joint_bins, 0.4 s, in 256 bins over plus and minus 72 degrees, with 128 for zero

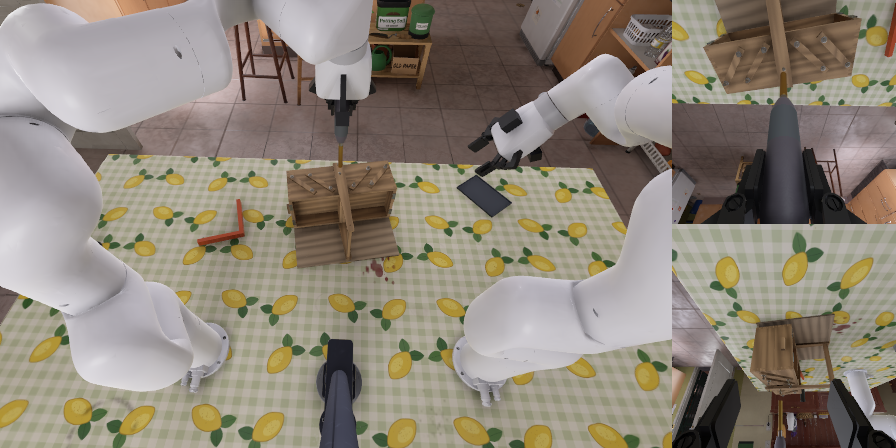R joints -5 -4 -12 121 33 77 61, 480 -326 254, 0 57 -82, -100 -1 0, 75. L joints 56 0 -14 96 -14 72 -133, 487 15 390, 33 2 -94, -3 100 1, 31. Camera -89 3 796, 55 2 -83, 4 -100 0

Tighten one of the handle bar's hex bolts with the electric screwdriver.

128 128 128 128 128 128 128 214 128 128 128 132 128 124 129 3
